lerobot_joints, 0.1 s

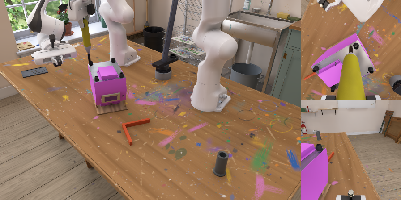R joints 6 14 -1 135 99 74 31, 567 -150 225, 20 97 -15, 98 -21 0, 2. L joints 21 5 29 103 -3 73 -5, 444 -82 398, -1 1 -100, -82 -57 0, 34. Camera 1031 974 735, -58 -61 -54, -73 69 0
{"right_j1.pos": 5.7, "right_j2.pos": 14.2, "right_j3.pos": -1.4, "right_j4.pos": 135.2, "right_j5.pos": 99.5, "right_j6.pos": 74.4, "right_j7.pos": 30.8, "right_grip.pos": 3, "left_j1.pos": 21.1, "left_j2.pos": 5.4, "left_j3.pos": 29.1, "left_j4.pos": 102.6, "left_j5.pos": -2.8, "left_j6.pos": 73.2, "left_j7.pos": -4.5, "left_grip.pos": 42}

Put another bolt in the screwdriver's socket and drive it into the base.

{"right_j1.pos": 11.0, "right_j2.pos": 17.0, "right_j3.pos": -1.2, "right_j4.pos": 131.9, "right_j5.pos": 104.5, "right_j6.pos": 71.2, "right_j7.pos": 30.6, "right_grip.pos": 6, "left_j1.pos": 21.1, "left_j2.pos": 5.7, "left_j3.pos": 29.0, "left_j4.pos": 98.8, "left_j5.pos": -3.0, "left_j6.pos": 76.7, "left_j7.pos": -4.8, "left_grip.pos": 0}
